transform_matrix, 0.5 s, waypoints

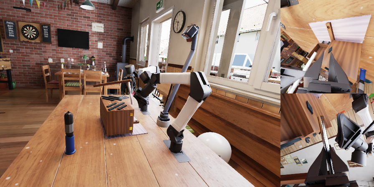R 256 -45 235, 26 93 -28, -92 32 22, 14. L 196 30 164, 39 -51 -76, 38 84 -37, 20. Camera 474 923 483, -28 -93 -24, -96 27 7
right matrix: -0.295 -0.920 0.257 0.256 -0.197 0.322 0.926 -0.045 -0.935 0.223 -0.276 0.235; gripper: 0.014
left matrix: -0.838 0.383 0.388 0.196 0.148 0.845 -0.514 0.030 -0.525 -0.374 -0.765 0.164; gripper: 0.020

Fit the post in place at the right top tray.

right matrix: 0.067 -0.996 -0.050 0.199 -0.309 -0.069 0.949 -0.047 -0.949 -0.048 -0.312 0.151; gripper: 0.004
left matrix: -0.841 0.383 0.383 0.195 0.156 0.849 -0.505 0.032 -0.519 -0.364 -0.774 0.163
